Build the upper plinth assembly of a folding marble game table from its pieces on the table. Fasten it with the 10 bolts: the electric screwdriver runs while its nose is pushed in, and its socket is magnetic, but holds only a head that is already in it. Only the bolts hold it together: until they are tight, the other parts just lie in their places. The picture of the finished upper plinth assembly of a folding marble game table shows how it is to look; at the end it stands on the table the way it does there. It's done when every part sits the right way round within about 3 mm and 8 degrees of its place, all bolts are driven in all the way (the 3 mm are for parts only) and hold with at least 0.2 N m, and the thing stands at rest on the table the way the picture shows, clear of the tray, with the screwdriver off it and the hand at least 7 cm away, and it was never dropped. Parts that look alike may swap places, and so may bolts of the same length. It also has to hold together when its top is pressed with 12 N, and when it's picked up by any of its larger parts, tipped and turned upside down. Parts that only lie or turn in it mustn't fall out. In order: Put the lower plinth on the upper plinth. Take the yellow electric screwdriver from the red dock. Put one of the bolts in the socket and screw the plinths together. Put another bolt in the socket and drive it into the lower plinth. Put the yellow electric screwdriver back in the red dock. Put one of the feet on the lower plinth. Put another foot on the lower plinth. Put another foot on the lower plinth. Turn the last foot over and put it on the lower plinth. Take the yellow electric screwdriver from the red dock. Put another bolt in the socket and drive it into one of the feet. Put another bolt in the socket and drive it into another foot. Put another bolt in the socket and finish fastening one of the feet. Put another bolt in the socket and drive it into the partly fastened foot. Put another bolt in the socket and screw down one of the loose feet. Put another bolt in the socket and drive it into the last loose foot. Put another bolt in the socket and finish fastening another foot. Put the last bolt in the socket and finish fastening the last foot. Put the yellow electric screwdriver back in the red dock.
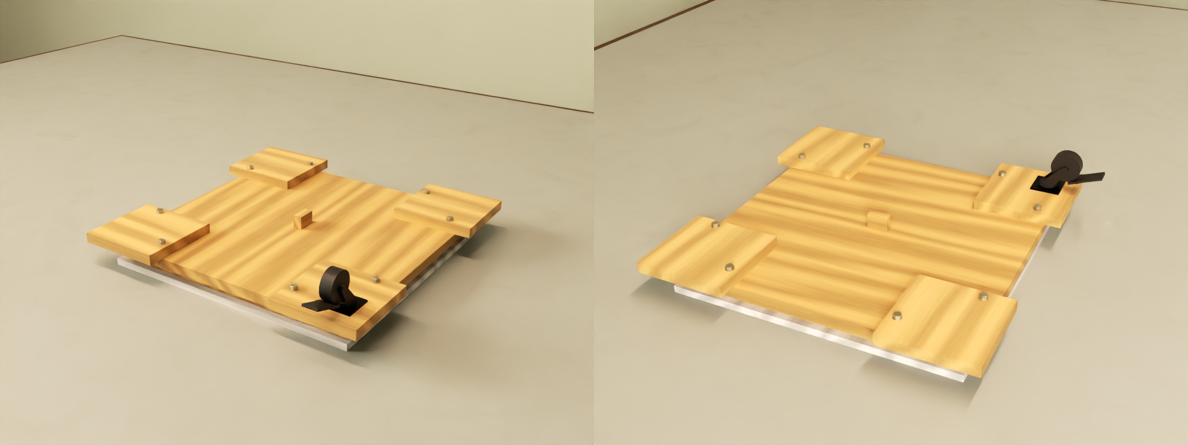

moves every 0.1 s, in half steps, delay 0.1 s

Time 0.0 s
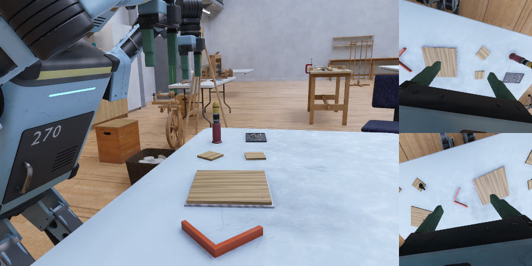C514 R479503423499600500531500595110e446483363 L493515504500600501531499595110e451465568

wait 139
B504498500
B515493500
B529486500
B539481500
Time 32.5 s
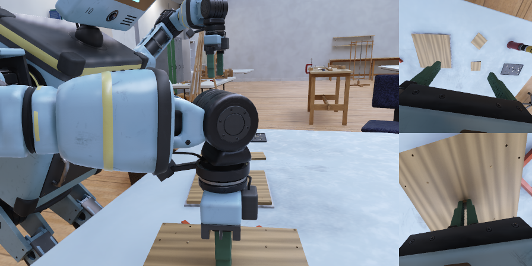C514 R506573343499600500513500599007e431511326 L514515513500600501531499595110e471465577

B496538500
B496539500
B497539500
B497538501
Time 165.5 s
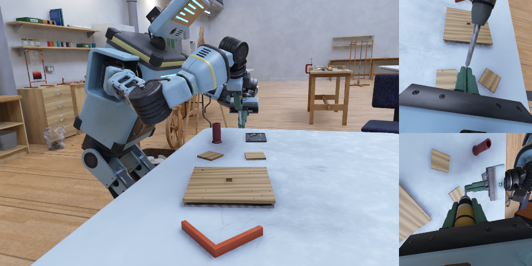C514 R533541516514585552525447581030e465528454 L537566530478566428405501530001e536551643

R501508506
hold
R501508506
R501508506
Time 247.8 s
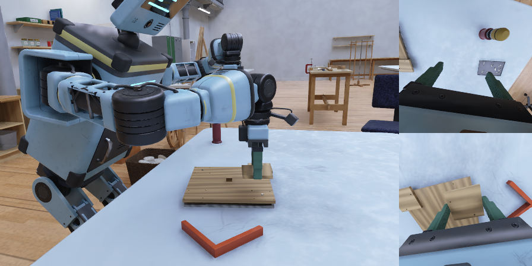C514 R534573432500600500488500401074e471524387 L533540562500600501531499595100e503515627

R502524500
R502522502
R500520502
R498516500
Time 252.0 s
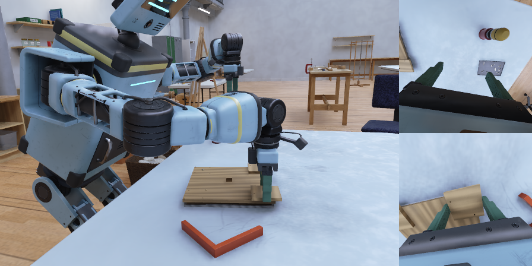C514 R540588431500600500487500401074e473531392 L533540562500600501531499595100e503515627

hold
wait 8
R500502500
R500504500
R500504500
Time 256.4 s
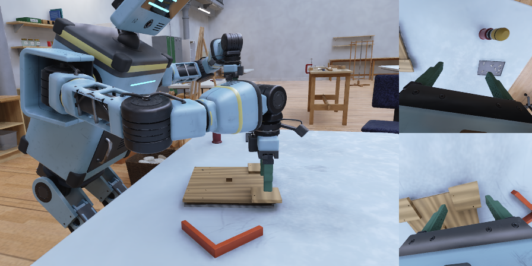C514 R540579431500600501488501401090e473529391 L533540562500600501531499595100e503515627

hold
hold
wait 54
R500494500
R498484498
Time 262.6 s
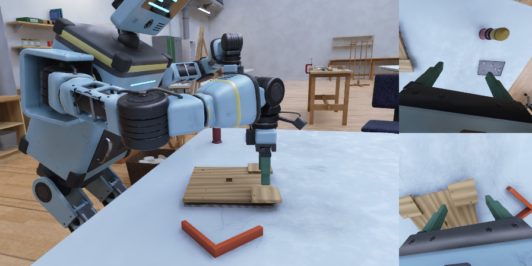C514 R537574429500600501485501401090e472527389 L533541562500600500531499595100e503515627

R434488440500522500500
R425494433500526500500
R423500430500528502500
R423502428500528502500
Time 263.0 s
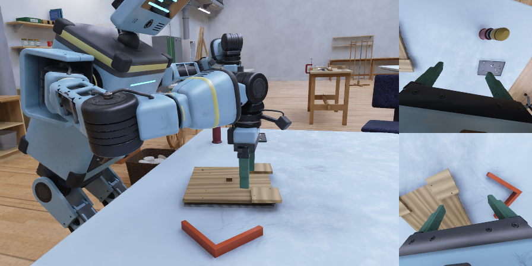C514 R524571417500600500469500405100e459526377 L533541562500600500531500595100e503515627

R423504428500528502500
R421502428502528502500
R421500430502528502500
R421500428500530500500e401480470
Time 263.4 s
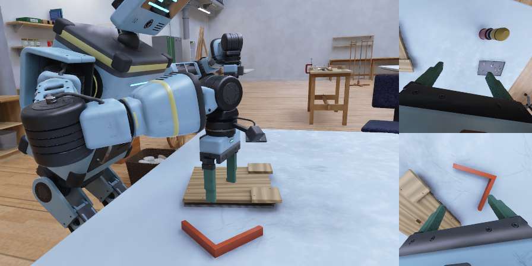C514 R507572402500600500450500413100e439525366 L533541562500600500531500595100e503515627

R421500430500528500500
R419500430500528502500
R421500428500528502500
R423500428500528502500
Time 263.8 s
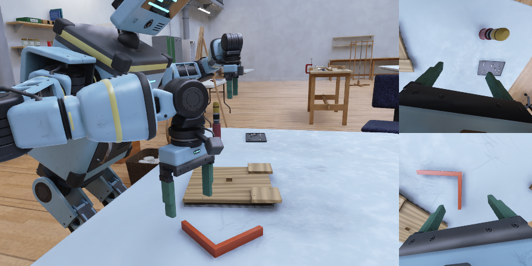C514 R490572386500600500432500426100e417521361 L533540562500600500531500595100e503515627

R421500428500528500500
R421502428500528500500
R419502428500528500500
R419502430500528502500
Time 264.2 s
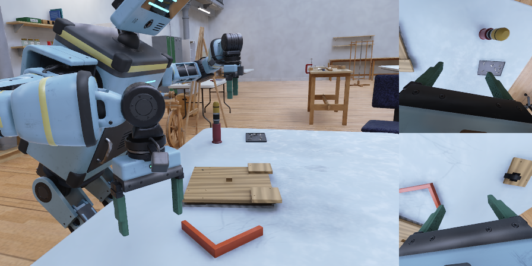C514 R473572371500600501418500442100e397516361 L533540562500600500531500595100e503515627

R419502428500528502500
R423502430500528500500
R425506433500526500500e440482524
R428512439500524500500
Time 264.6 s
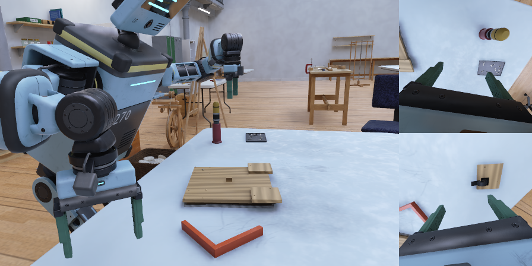C514 R456572356499600501408500461100e380509366 L533541562500600500531499595100e503515627

R442518451500520500500
R457524464500516502500
R477522479
R489516490498504500500
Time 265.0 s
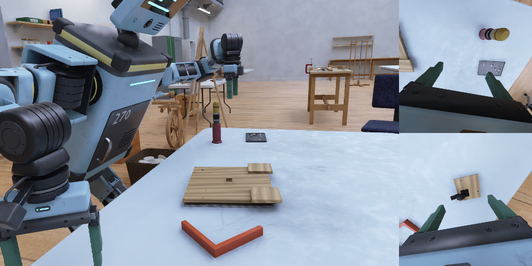C514 R443576345500600501403500475100e372507370 L533541562500600500531499595100e503514627

R496510499
hold
R500500500
hold
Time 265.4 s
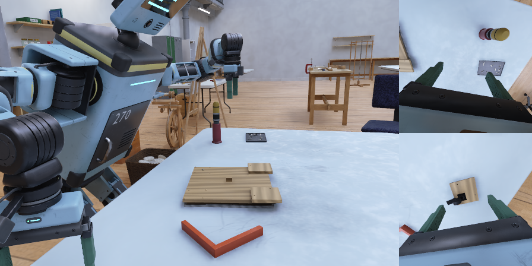C514 R442578344500600500403500477100e372506370 L533541562500600501531499595100e503514627

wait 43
R500506498
R503516496500500500492
R503530492500498500500
R504540488
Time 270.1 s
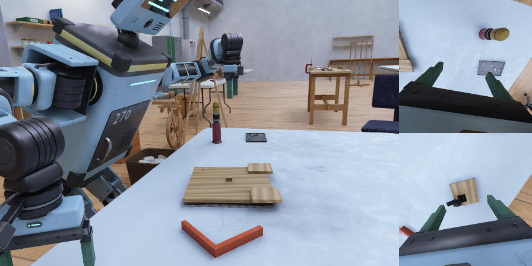C514 R442580343500600500403500477092e372507370 L533540562500600500531499595100e503514627

R502548488500498500500
R503550490
R503542492
R501532496
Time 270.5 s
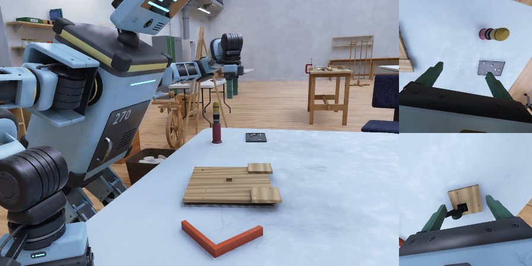C514 R443591341500600501403500476092e376508368 L533540562500600501531499595100e503514627

R500522498
R500512500
R500504500
hold
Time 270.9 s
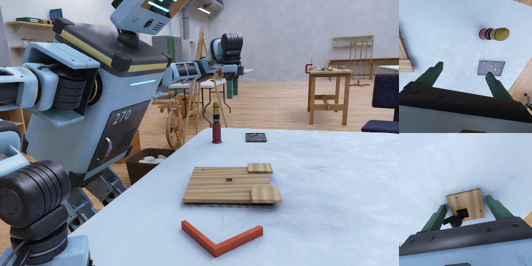C514 R443594340500600500403500476092e378509367 L533540562500600501531499595100e503514627

R500500500500500500460
R500500500500500500460
R500500500500500500460
R500500500500500500460
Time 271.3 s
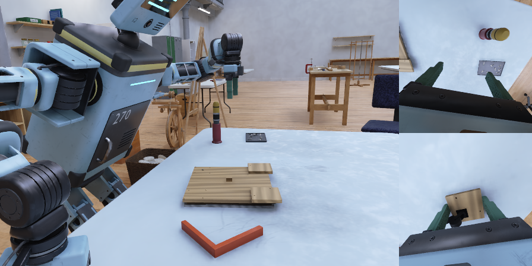C514 R443595340500600500403500476074e378509367 L533540562500600501531499595100e503514627

R500500500500500500490
R500500500500500500490
R500500500500500500490
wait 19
R500498500
R500488500
R502476502500498500500
R505460509500492500500
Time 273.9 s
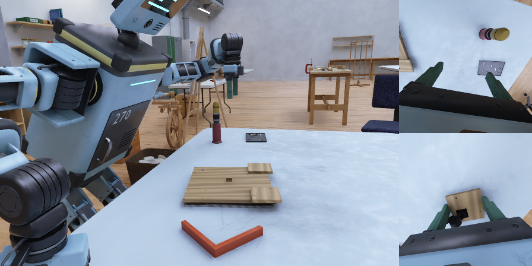C514 R443593340500600500403500476074e378509367 L533540562500600501531499595100e503514627

R509448520500482500500e487500506
R517440535500470500500
R527442552500456500500
R537448568500442500500
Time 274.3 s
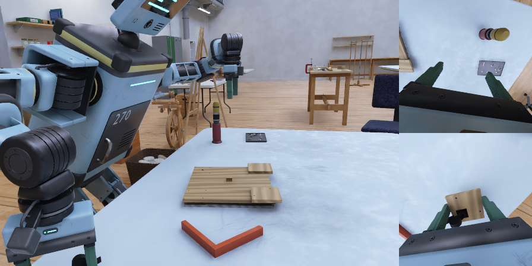C514 R446582346500600500409500459074e375508369 L533540562500600501531499595100e503515627

R544458577502434500500
R545472583502430500500
R544484587500428500500
R544494585500428500500
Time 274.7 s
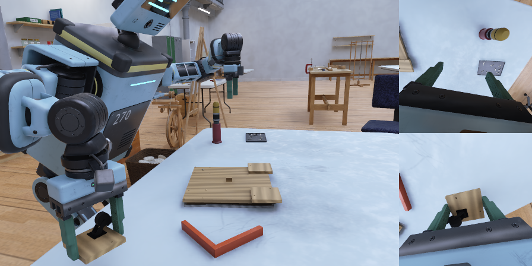C514 R454574363500600500440500420074e378508367 L533540562500600501531499595100e503515627

R544500585500426500500
R546502587500426500500
R544500589500426500500
R544500587502426500500
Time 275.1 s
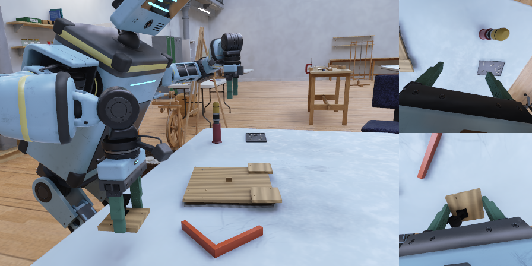C514 R464573382500600500491500400074e388513363 L533540562500600501531499595100e503515627

R544502587502426500500
R546502585500426500500e590526491
R546500585500426500500
R545498583500428500500
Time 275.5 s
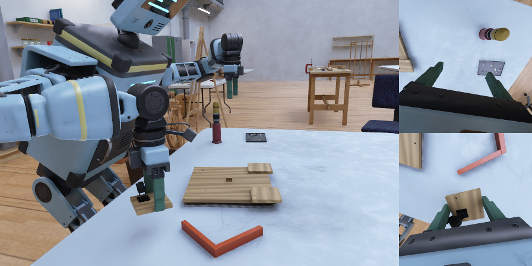C514 R474574400500600500545500411074e405519361 L533541562500600501531499595100e503515627

R542500585500428500500
R546500585500426500500
R547502583500428500500
R545506579500434500500
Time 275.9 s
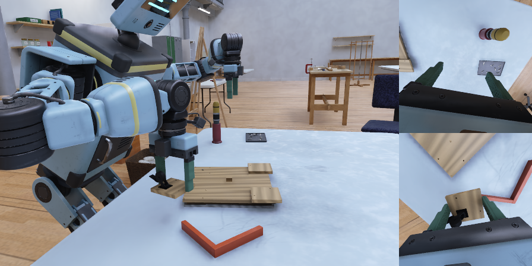C514 R483574418499600500585500448074e427525363 L533540562500600501531499595100e503515627

R537510568500444500500e580512532
R527518552500456500500
R516522533500470500500
R506522515502486500500
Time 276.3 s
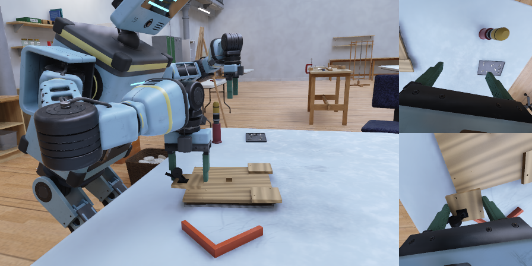C514 R490577432499600499599501484074e445528369 L533541562500600501531499595100e503514627

R501516504502496498500
hold
R500502500
hold
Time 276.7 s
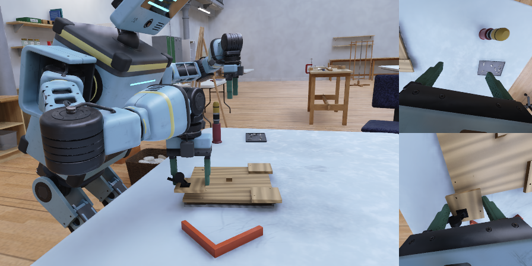C514 R491579433500600500599500488074e446530370 L533540562500600501531499595100e503514627

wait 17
R500502502
R500512514498500502500
R500526526
R502532529
R501530524
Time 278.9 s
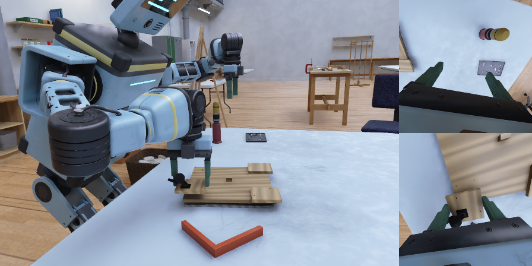C514 R491582435499600499599501488074e449532372 L533540562500600501531499595100e503514627

R500520514
R499512506
R500506500
hold
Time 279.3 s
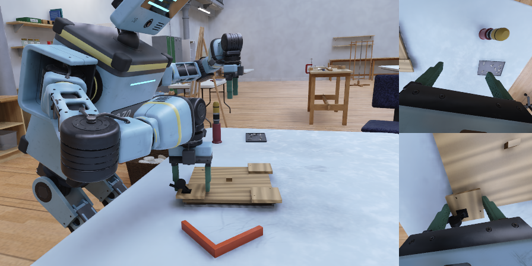C514 R491587439499600499599501488074e451535374 L533540562500600501531499595100e503514627

hold
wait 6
R502500500
R504500501
R504502501
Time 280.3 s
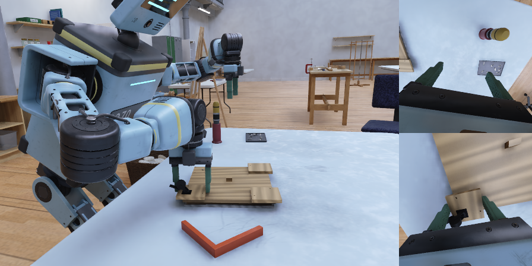C514 R491587439499600499599501488074e451535374 L533540562500600501531499595100e503514627

hold
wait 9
R500502500
R500504500
R500504500500498500500
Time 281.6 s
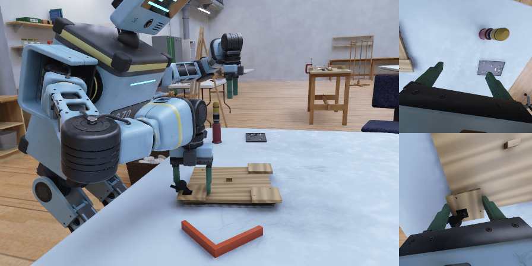C514 R492588439499600499599501488074e451536374 L533540562500600501531499595100e503514627

R500504500
hold
R500504500
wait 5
Re495526505
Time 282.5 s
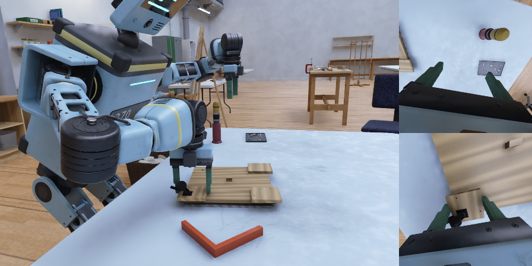C514 R491588439499600499599501488074e451536374 L533540562500600501531499595100e503514627

hold
hold
hold
hold
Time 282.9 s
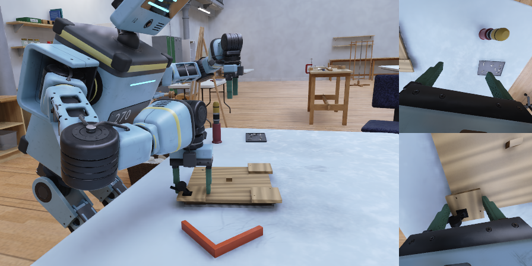C514 R491588439499600499599501488074e450539375 L533540562500600501531499595100e503515627

hold
R502504502500500500516
hold
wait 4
R500502500
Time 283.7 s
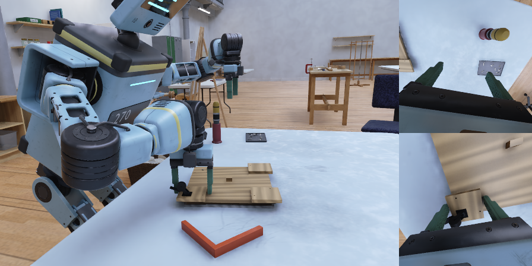C514 R492589439499600499599501488088e450539375 L533541562500600501531499595100e503515627

hold
hold
R500492500
R500484500
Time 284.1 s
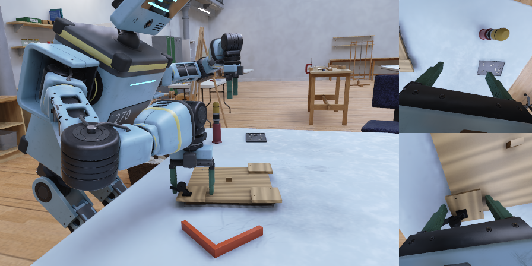C514 R491589439499600499599501488090e450539375 L533540562500600501531499595100e503515627

R502470500
R502456498
R500448498
R500448500
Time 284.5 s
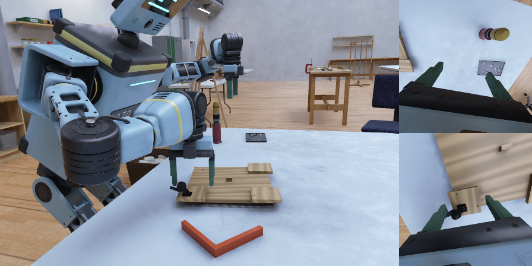C514 R492581439499600499599501488090e451537375 L533540562500600501531499595100e503515627

R500456500
R500470500
R500484500
hold
